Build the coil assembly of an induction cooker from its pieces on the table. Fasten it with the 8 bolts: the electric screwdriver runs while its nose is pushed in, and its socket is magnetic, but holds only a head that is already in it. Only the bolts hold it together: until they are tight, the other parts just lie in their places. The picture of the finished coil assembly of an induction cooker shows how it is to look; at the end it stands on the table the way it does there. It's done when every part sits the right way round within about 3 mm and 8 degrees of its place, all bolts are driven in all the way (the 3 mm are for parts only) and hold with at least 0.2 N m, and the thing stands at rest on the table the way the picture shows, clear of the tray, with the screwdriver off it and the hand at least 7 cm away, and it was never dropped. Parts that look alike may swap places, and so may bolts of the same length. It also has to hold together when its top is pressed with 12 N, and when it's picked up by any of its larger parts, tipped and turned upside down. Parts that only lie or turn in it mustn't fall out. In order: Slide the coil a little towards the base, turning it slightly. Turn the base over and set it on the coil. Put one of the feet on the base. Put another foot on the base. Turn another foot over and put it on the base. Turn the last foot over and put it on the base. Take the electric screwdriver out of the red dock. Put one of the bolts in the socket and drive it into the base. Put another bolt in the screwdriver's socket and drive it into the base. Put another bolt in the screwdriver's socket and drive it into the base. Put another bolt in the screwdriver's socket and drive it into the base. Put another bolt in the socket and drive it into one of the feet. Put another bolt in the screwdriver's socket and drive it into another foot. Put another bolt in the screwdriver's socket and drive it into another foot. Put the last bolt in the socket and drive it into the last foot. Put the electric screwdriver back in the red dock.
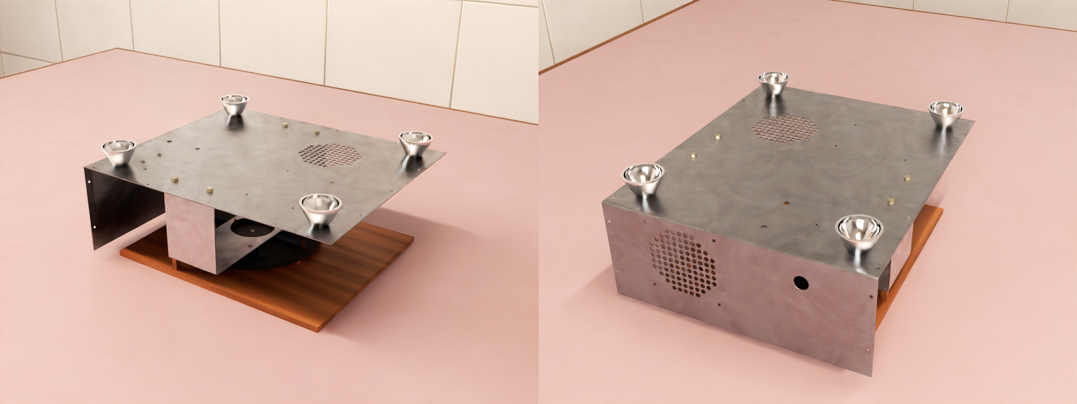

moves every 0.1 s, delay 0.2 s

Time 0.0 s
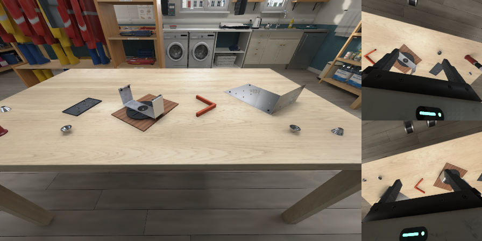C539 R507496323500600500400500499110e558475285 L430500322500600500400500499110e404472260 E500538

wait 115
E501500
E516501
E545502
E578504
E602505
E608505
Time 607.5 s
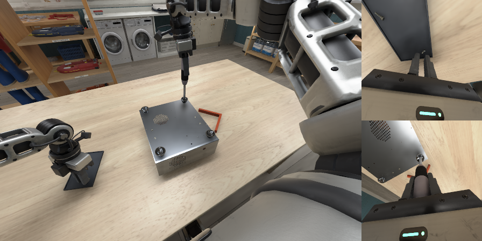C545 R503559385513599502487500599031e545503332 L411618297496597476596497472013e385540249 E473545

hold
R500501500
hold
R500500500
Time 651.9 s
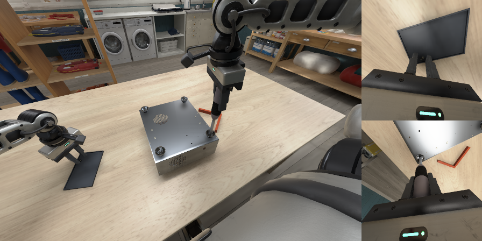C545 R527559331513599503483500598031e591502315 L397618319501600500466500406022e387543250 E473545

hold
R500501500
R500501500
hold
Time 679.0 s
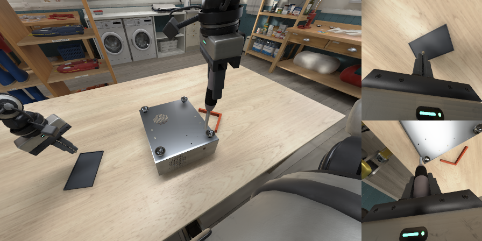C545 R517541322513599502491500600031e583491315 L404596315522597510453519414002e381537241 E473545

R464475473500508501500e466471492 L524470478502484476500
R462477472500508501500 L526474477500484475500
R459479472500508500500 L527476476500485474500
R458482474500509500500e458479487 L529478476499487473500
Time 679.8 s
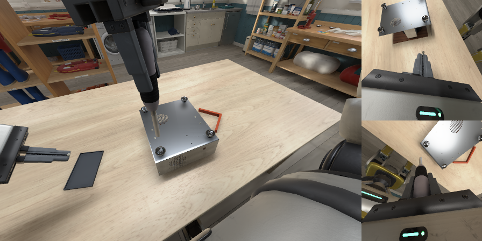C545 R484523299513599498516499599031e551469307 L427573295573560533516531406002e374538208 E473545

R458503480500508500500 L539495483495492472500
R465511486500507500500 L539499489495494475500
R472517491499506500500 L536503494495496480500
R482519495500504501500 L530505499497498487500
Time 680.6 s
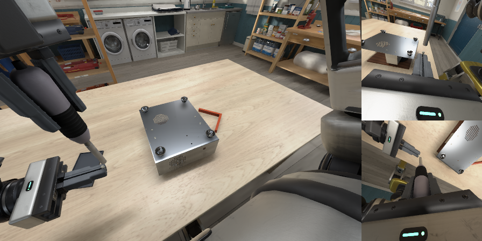C545 R458530287512599496533500594031e522468299 L456571287590513542542501409002e376547199 E473545

R501500501
L500500500
hold
hold
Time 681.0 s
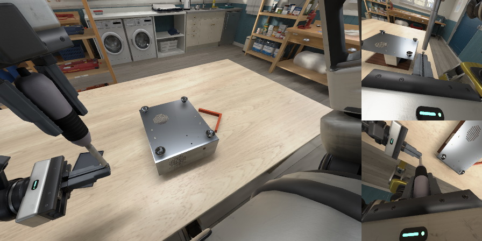C545 R458531287512599496533500594031e522468299 L457571287590513542543501410002e376548200 E473545

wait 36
R500500500
R499502499
R499503499
R500503500
hold
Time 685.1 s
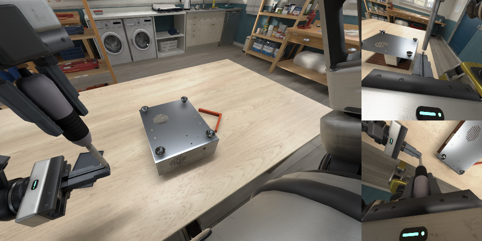C545 R458532286512599496533500594031e522469299 L456571287590513542542501409002e376548200 E473545

R499501501
hold
R499500500
R500500499
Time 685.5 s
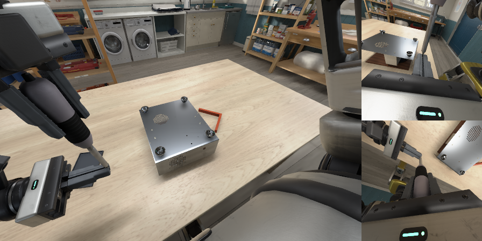C545 R457533287512599496533500594031e521469299 L456571287590513542542501409002e376548200 E473545

R501500498
hold
R502501500
R501501501
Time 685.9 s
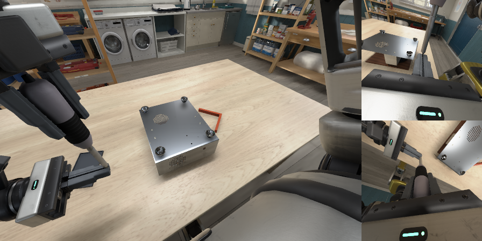C545 R457533286512599496533500594031e521469299 L456571287590514542542501409002e376548200 E473545

R501500502
R500500502
R500500500
R500500500501497499500
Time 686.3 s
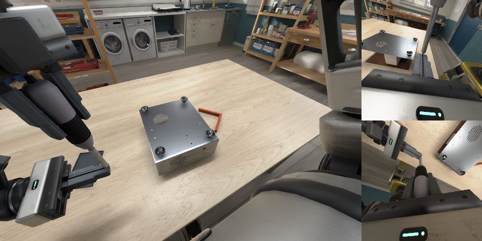C545 R458533287512599495533500594031e522469300 L456571287590514542543501410002e376548200 E473545

R500500500501489500500
R500501501501482500500
R500501501500480500500
R500501501500481500500
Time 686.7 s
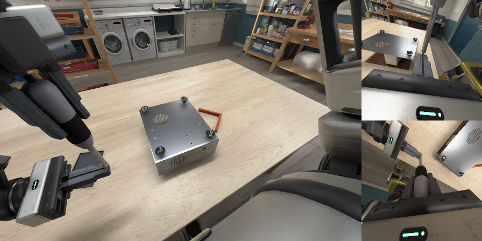C545 R458533287512599496526500596031e521469300 L456571287590514542543501410002e376548201 E473545

R500500501500481500500
R500500501501480500500
R500500501500480500500
R500500501500481500500e499502502
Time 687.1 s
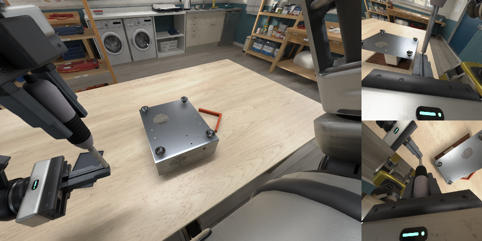C545 R457534287513599500497500600031e520471302 L456571287590514542543501410002e376548200 E473545

R500500501500481500500
R500500500501481500500
R499500501501481500500
R499500501500481500500
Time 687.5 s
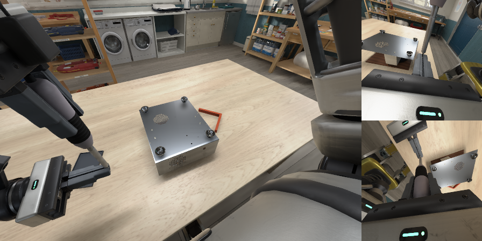C545 R457533287512599504467500595031e520473304 L456571287590514542542501409002e376548200 E473545

R500500501500481500500
R500500501500480500500
R499500501500480500500
R499499500501485500500e500500501
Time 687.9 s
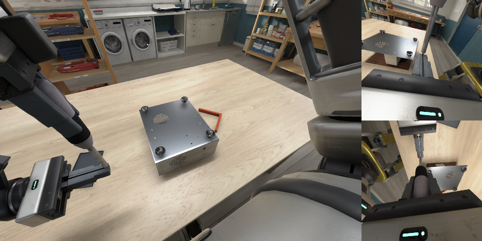C545 R457533288511599508441500581031e520475306 L456571287590513542542501409002e376548200 E473545

R500499500501495500500
R500500500500503500500
R500500501500505500500
R500500500500505500500
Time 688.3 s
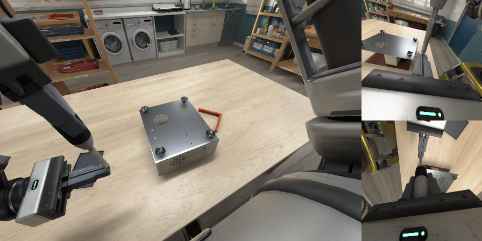C545 R457534288509599510426500567031e520476307 L456571287590513542542501409001e376548201 E473545

R500501500500505500500
R500501500501504500500
hold
hold
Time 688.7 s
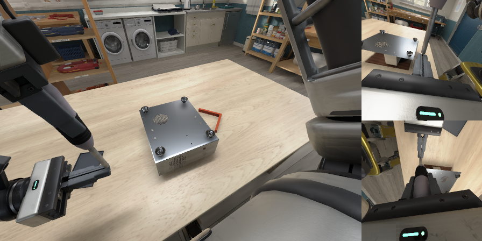C545 R457534288510599509431500573031e519476307 L456571287590513542543501410002e376548200 E473545

hold
hold
R500500500
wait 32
L500500500500501500514
L500500500500501500510
hold
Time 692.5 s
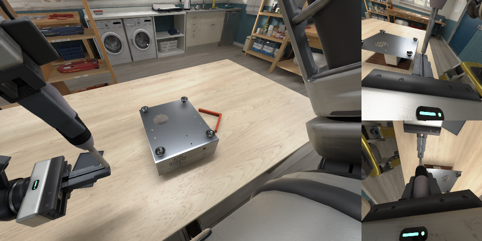C545 R457534288510599509432500574031e519475307 L456571287590514542543501410002e376548200 E473545

hold
hold
R500496500 L497500498
R501494500 L492499497499499500500
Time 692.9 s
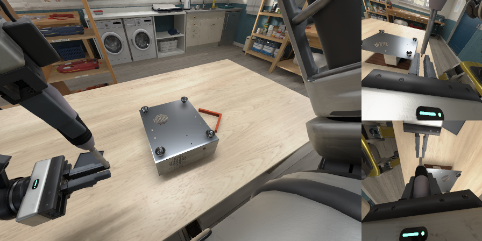C545 R457535288510599510432500574031e519475307 L456571287590514541542501409012e376548201 E473545

R503489501 L484497495496499503500
R506486503499501500500 L476496494492499507500
R510486507 L467495496485497512500
R515489510500501500500 L461495499479495516500
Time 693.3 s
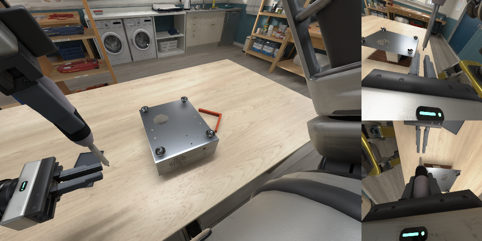C545 R458531288510599509432500574031e520475307 L451570285589518542543498410012e376545198 E473545

R519495513501502500500 L461494503475494519500
R521501517e523500508 L464495507473492522500
R521508519500502500500 L468495511473489524500e495484527
R521513520e523506512 L470494513474487524500
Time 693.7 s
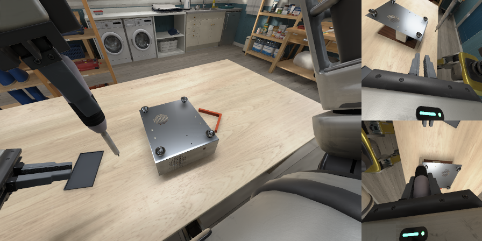C545 R465528293510599509434499575031e527474309 L435568285577552536552482416012e375535195 E473545

R521518521500502500500 L470493514476486525500e497481542
R520522522e522514513 L470491515477485526500
R519526521500502500500 L469488517480484527500e504473548
R518531520 L468489517482484526500
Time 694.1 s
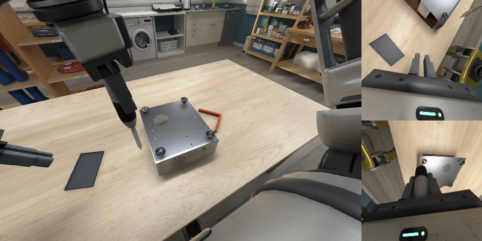C545 R474536302510599509436499577031e537477314 L421566291545587522575477437012e373531209 E473545

R514531518500502500500 L469486516486486522500
R511533515 L474490512489489517500
R505529509 L482493509493493511500
R502523504 L491497505496497506500
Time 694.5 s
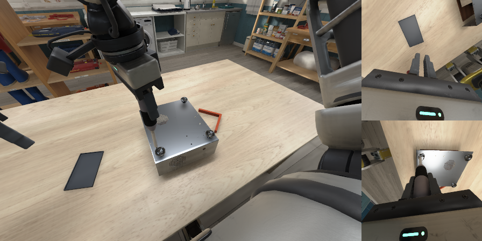C545 R481549311510599509438499579031e544483321 L407560298509600505592494460012e376519228 E473545

R501514500 L496499502
R500508499 L499500500500500501500
hold
hold
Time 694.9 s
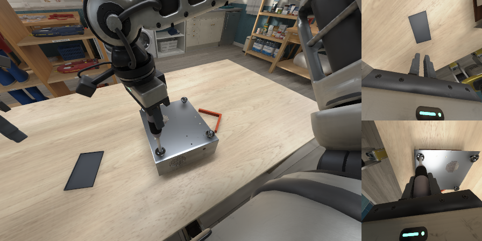C545 R482558312510599509438499579031e545487324 L403558300500600500594500465012e378516233 E473545

hold
hold
R500499500
hold
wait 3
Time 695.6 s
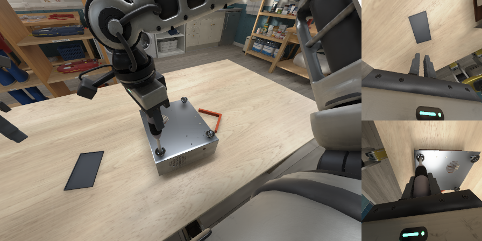C545 R482559312510599509438500579031e545488324 L404558300500600500594500465012e378516233 E473545

hold
hold
hold
hold
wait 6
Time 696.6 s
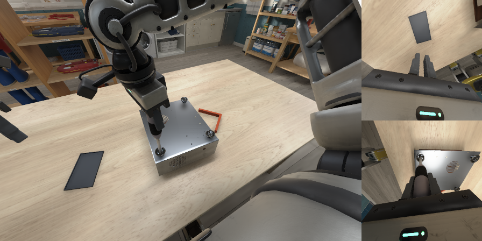C545 R482559312510599509438500579031e545488324 L404558300500600500594500465012e378516233 E473545

hold
hold
hold
hold
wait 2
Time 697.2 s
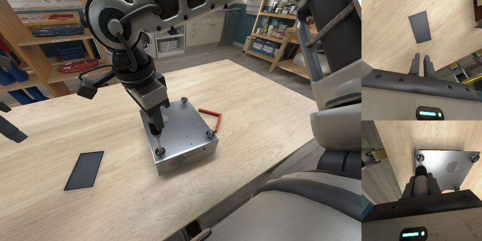C545 R482559312510599509438500579031e545488324 L404558300500600500594500465012e378516233 E473545

hold
hold
hold
hold
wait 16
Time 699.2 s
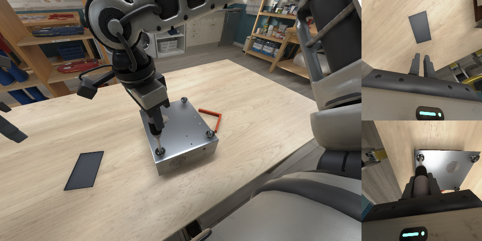C545 R482559312510599509438500579031e545488324 L404558300500600500594500465012e378516233 E473545

hold
hold
hold
hold
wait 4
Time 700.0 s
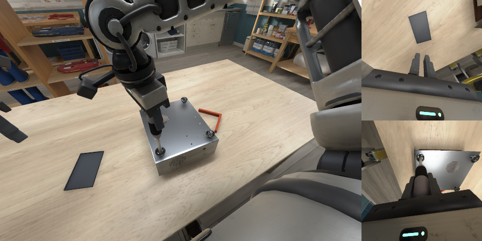C545 R482559312510599509438500579031e545488324 L404558300500600500594500465012e378516233 E473545

hold
hold
hold
hold
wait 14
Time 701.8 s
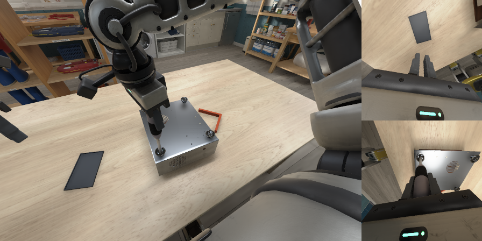C545 R482559312510599509438500579031e545488324 L404558300500600500594500465012e378516233 E473545

hold
hold
hold
hold
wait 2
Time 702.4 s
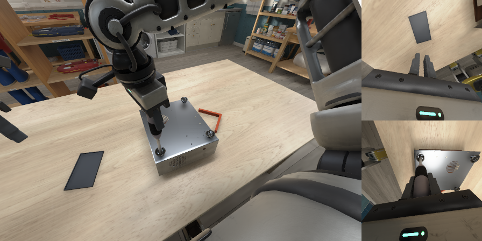C545 R482559312510599509438500579031e545488324 L404558300500600500594500465012e378516233 E473545

hold
hold
hold
hold
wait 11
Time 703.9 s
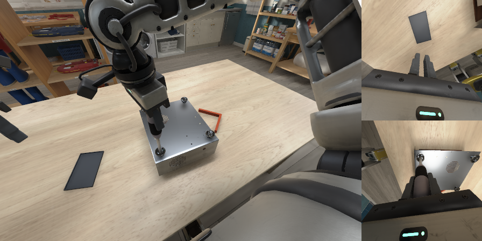C545 R482559312510599509438500579031e545488324 L404558300500600500594500465012e378516233 E473545

hold
hold
hold
hold
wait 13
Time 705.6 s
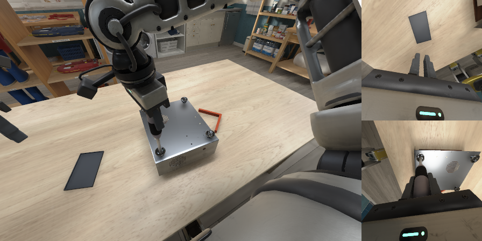C545 R482559312510599509438500579031e545488324 L404558300500600500594500465012e378516233 E473545

hold
hold
hold
hold
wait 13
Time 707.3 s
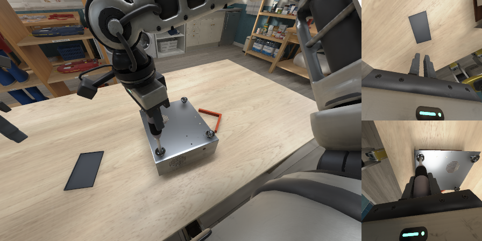C545 R482559312510599509438500579031e545488324 L404558300500600500594500465012e378516233 E473545

hold
hold
hold
hold
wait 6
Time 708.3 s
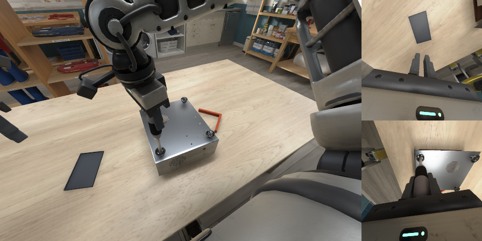C545 R482559312510599509438500579031e545488324 L404558300500600500594500465012e378516233 E473545

hold
hold
hold
hold
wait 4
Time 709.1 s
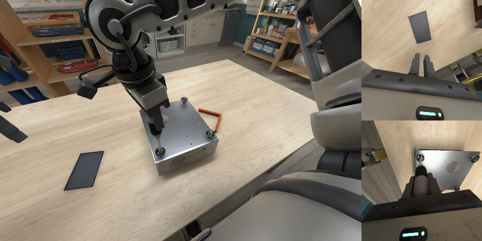C545 R482559312510599509438500579031e545488324 L404558300500600500594500465012e378516233 E473545

hold
hold
hold
hold
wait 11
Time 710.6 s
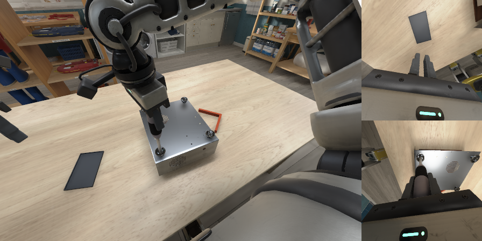C545 R482559312510599509438500579031e545488324 L404558300500600500594500465012e378516233 E473545

hold
hold
hold
hold
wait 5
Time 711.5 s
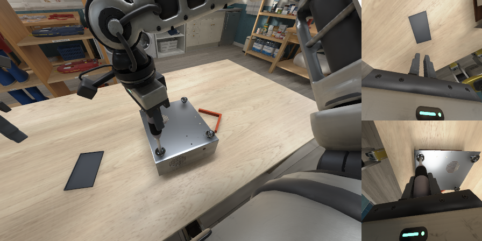C545 R482559312510599509438500579031e545488324 L404558300500600500594500465012e378516233 E473545

hold
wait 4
R500500501
R501500501
R501500501
